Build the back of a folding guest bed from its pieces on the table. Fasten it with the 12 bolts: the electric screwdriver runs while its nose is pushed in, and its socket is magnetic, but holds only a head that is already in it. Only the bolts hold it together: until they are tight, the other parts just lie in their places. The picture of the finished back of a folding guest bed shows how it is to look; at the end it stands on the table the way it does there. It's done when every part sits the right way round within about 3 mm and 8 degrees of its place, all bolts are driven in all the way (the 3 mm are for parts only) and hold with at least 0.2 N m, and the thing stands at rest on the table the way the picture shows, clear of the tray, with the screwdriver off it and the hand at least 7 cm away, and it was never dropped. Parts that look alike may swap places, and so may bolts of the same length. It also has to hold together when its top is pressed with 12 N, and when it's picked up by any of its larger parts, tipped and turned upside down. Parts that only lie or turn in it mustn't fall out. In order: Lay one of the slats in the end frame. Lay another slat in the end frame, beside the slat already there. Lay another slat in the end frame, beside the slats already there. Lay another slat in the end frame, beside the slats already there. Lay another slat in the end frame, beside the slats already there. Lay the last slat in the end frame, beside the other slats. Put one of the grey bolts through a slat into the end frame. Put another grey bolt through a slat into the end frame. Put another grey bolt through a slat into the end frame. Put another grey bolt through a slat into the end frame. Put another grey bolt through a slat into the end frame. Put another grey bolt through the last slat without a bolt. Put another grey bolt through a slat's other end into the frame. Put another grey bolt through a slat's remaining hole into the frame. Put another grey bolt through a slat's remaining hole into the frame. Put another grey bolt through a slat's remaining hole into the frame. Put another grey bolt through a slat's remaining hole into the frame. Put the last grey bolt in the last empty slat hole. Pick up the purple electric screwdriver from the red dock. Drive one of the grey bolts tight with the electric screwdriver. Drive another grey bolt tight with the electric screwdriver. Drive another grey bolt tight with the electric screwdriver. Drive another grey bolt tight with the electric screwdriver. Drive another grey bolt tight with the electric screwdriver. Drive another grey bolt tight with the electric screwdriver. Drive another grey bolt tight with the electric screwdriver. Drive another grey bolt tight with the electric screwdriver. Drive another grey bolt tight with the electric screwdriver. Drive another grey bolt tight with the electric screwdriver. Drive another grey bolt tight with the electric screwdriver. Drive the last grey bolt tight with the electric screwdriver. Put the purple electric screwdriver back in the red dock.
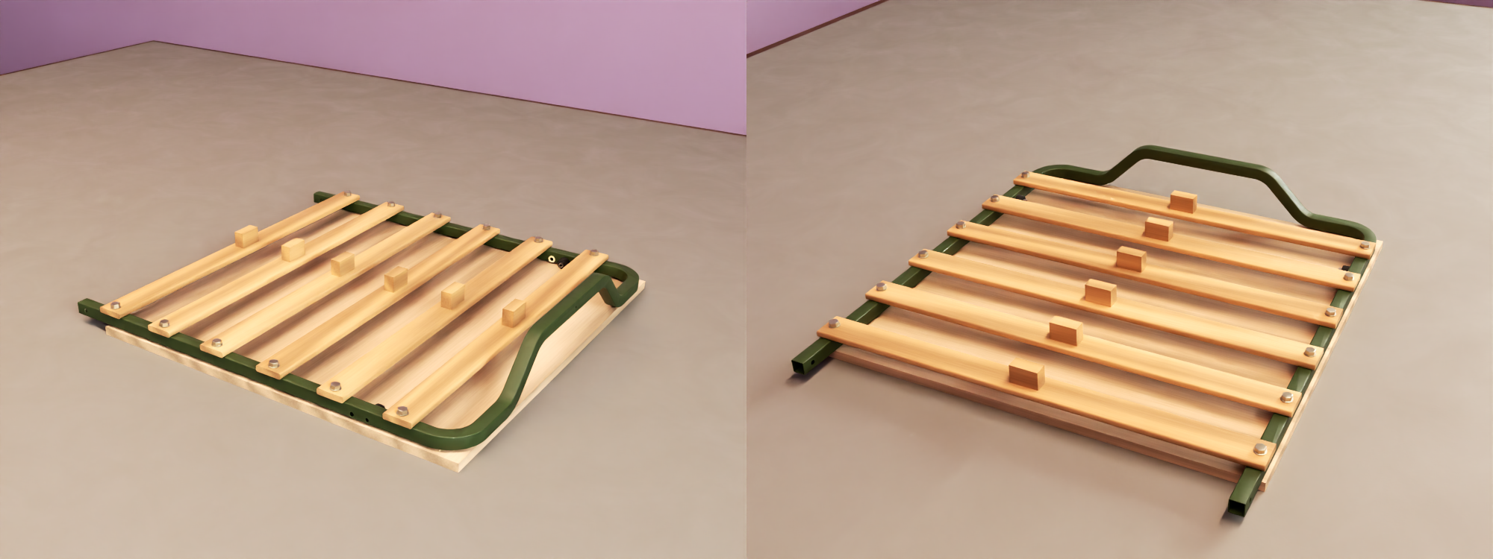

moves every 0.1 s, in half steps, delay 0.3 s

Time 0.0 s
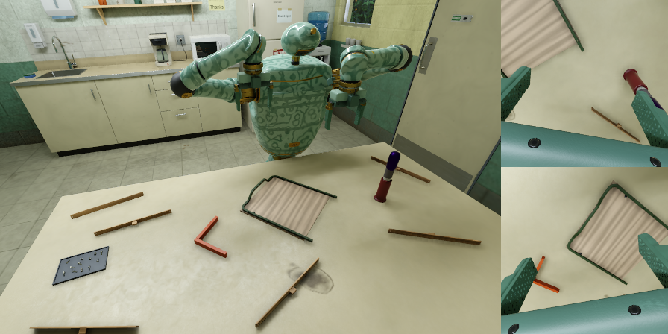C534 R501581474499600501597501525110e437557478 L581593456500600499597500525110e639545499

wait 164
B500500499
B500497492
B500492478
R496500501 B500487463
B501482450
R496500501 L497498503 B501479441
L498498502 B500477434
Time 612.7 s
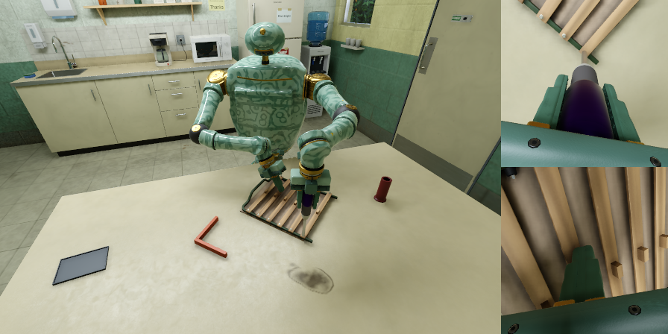C534 R530667455542587473572450451000e439617497 L541634394500600500599500489036e583585453

hold
hold
hold
hold
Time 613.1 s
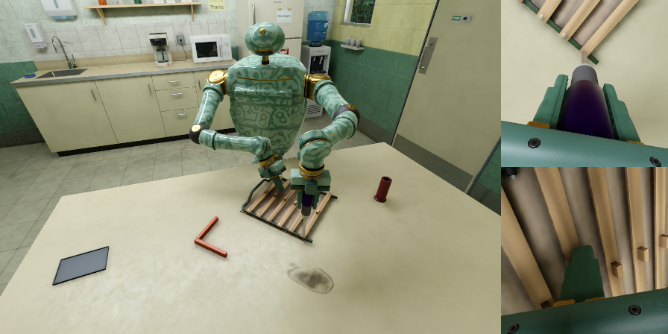C534 R530667455542587473572450451000e439617497 L541634394500600500599500489036e583585453

L500508500
hold
hold
hold
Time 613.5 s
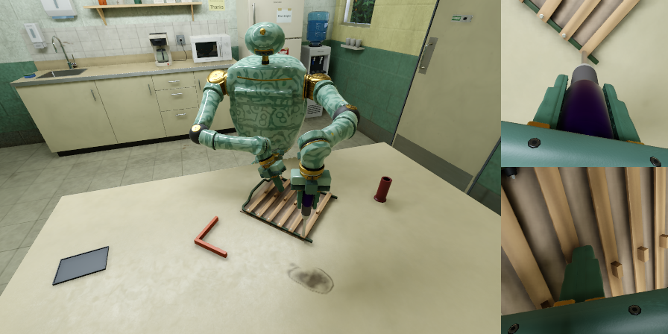C534 R530667455541587473572450451000e439617497 L541634394500600500599500490036e582585453

hold
hold
Le495528503
hold
hold
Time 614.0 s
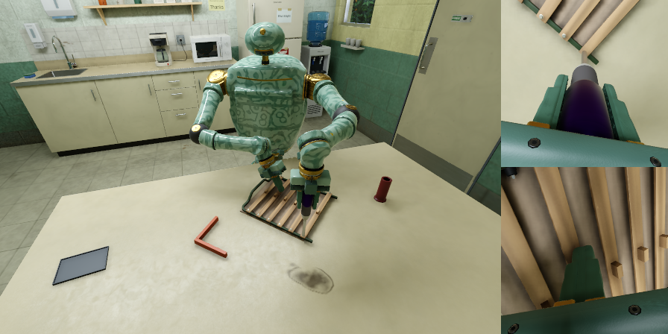C534 R530667455542587473572450451000e439617497 L541634394500600500599500490036e582585453

L502506500
L502502500
L502494500
L502486500
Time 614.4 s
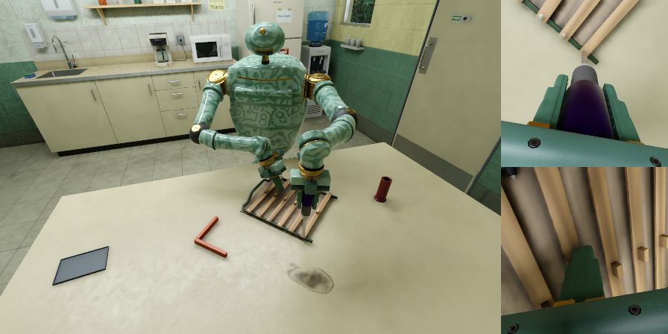C534 R530667455542587473572450451000e440617497 L541634394500600500599500490036e582588453

L500478500
L493470506
L481476515
L466486522
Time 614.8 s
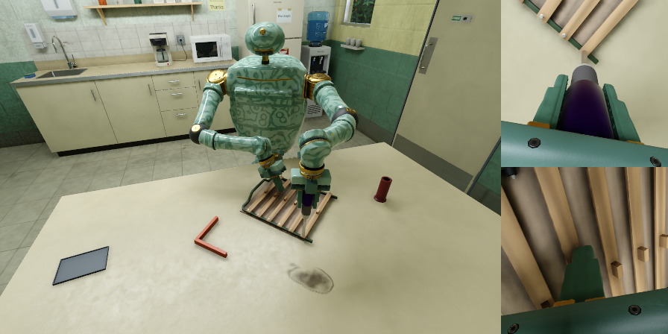C534 R530667455541587473572451451000e439617497 L541632394500600500599500489036e582586453

L457496528
L464506523
L479510515
L492508508
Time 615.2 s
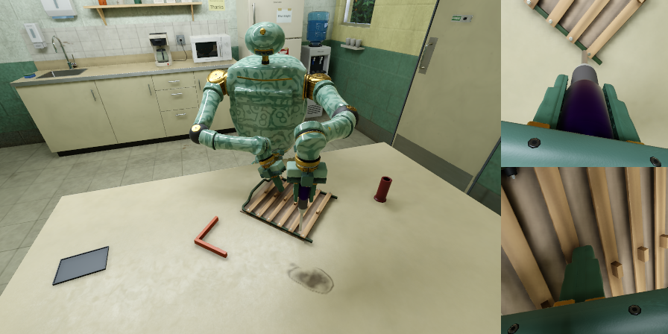C534 R530667455541587473572451451000e440617497 L536628398500600500599500490036e581585453

L498504502
hold
L500500502
hold
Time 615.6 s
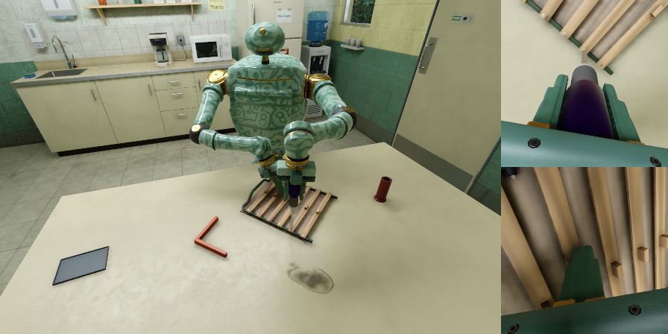C534 R530667455541587473572450451000e440617497 L531630401500600500599500490036e580586453

hold
hold
hold
hold
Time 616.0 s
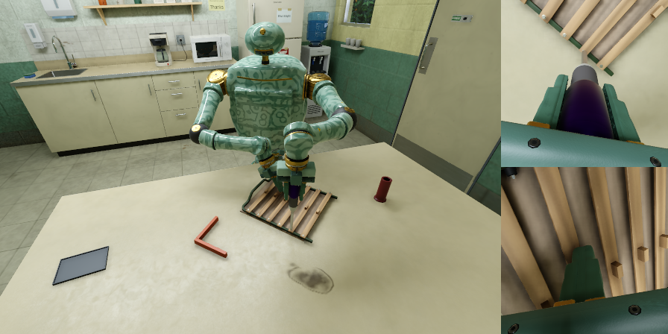C534 R530667455541587473572450451000e440617497 L531631401500600500599500489036e580587453

L500500498
L500504498
L502506500
L502508500
L502508500
hold
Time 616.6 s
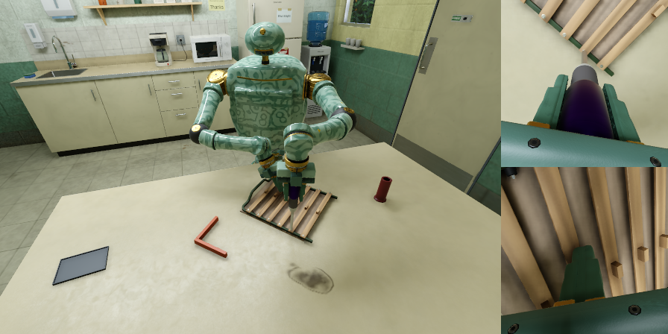C534 R530667455541587473572450451000e440617497 L531632401500600500599500489036e580587453

L502506500500512498500
L502506500500528498500
L502506500500536498500
L502506498500536498500
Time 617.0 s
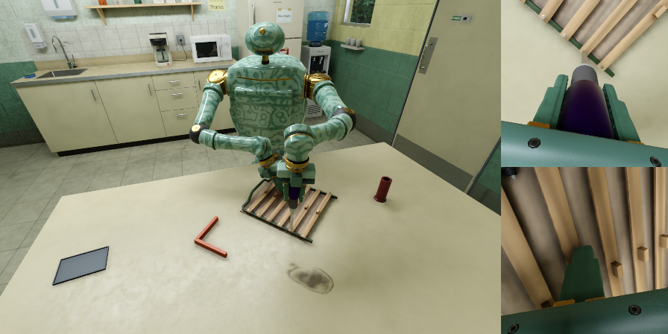C534 R530667455542587473572450451000e440617497 L531632401500600500599500486036e580588453

L500506500500536500500
L502506500500536500500
L502504500500536500500
L500506500500538500500
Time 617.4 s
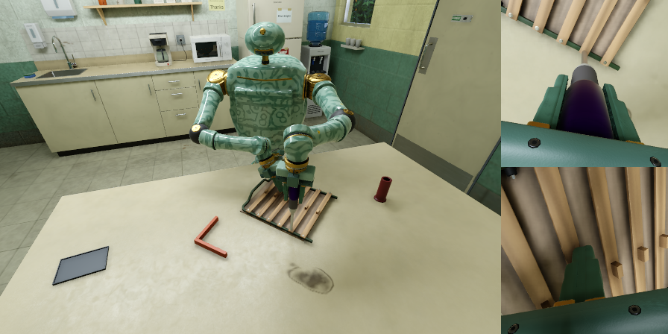C534 R530667455542587473572450451000e440617497 L531632401500600500592500460036e580589453

L500506500500538498500
L500506500500536500500
L500506500500536500500
L500506500500538500500
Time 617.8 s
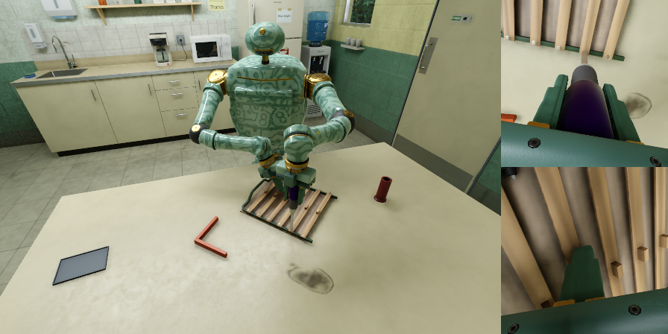C534 R530667455541587473572450451000e440617497 L531632401501600500577500436036e579590453

L500506500500538500500
L500506500500536500500
L500506500500524500500
hold
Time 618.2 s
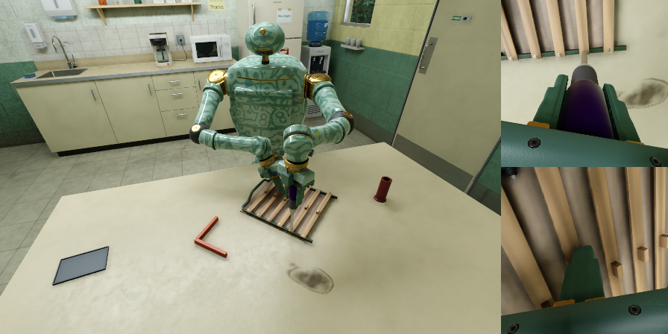C534 R530667455542587473572450451000e440617497 L532633401501600500556500417036e579591453

hold
hold
hold
hold
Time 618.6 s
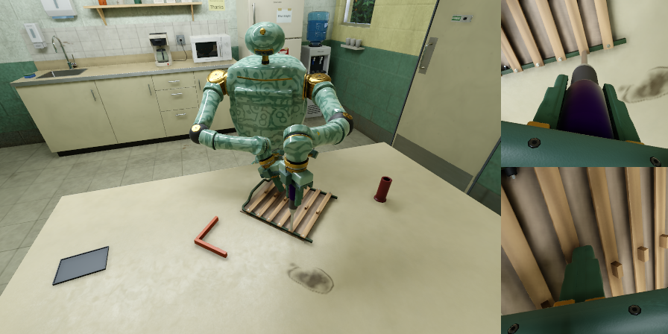C534 R530667455541587473572450451000e440617497 L532633401501600500547500412036e579592453

L500506498
hold
hold
L500506500
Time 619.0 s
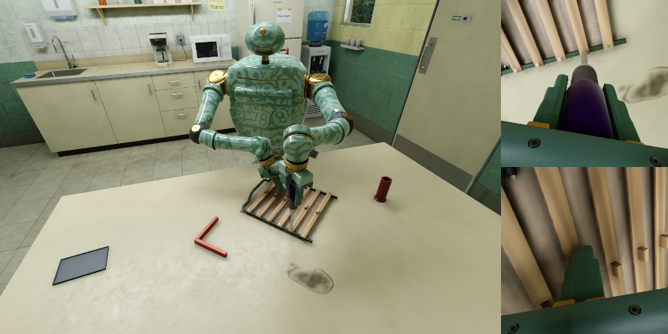C534 R530667455541587473572450451000e440617497 L532633401501600500547500412036e578592453

hold
hold
hold
hold
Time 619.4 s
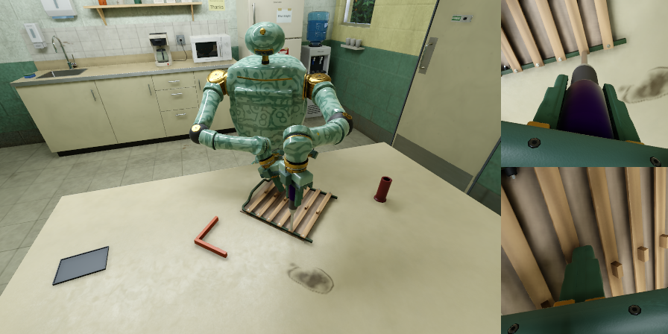C534 R530667455541587473572450451000e440617497 L531633401501600500547500412036e578592453

hold
L500506500
hold
hold
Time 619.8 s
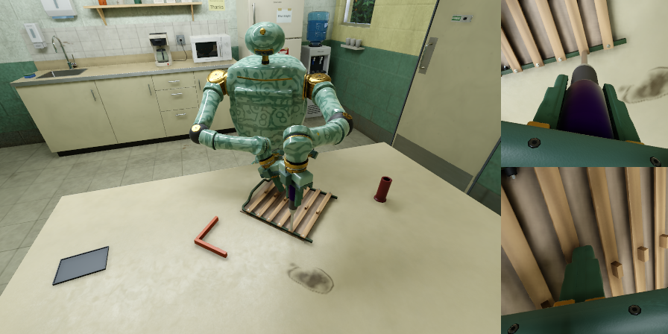C534 R530667455541587473572450451000e440617497 L532633401501600500547500412036e578592453

hold
L500506500
hold
hold
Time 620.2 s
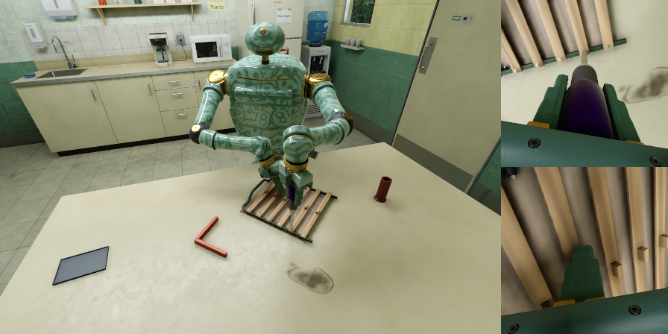C534 R530667455541587473572450451000e440617497 L531633401501600500547500412036e578592453

hold
hold
hold
Le508484498
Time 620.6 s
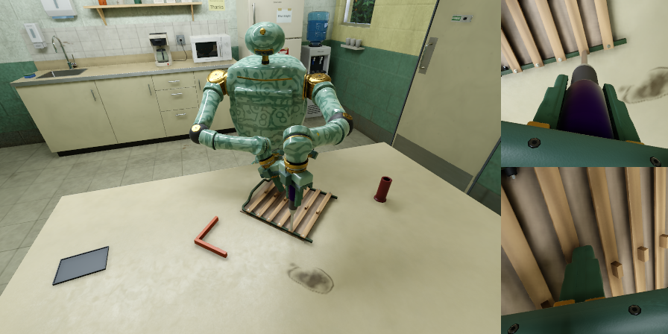C534 R530667455541587473572450451000e440617497 L532633401501600500547500412036e579592453

hold
L502506500
hold
hold
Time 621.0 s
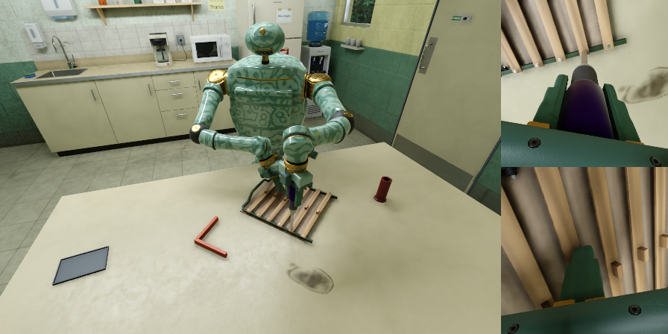C534 R530667455541587473572450451000e440617497 L532633401501600500547500412036e579589453

L500506498
hold
L500506500
hold
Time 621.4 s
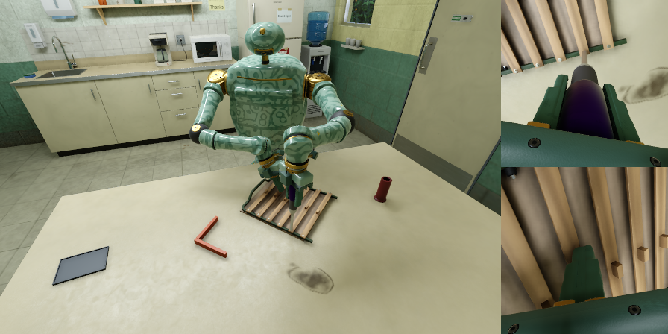C534 R530667455541587473572450451000e440617497 L532633401501600500547500412036e579590453

hold
L500508500
hold
hold
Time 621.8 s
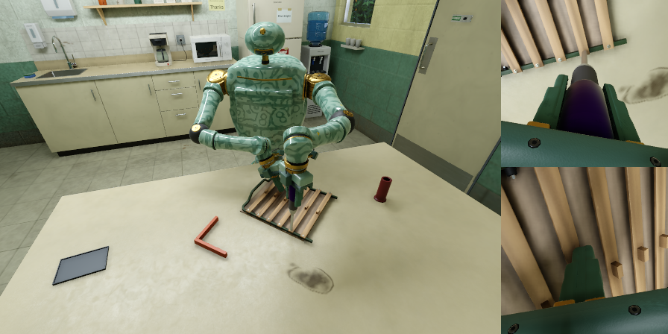C534 R530667455541587473572450451000e440617497 L532634401501600500547500412036e579590453

hold
hold
hold
hold
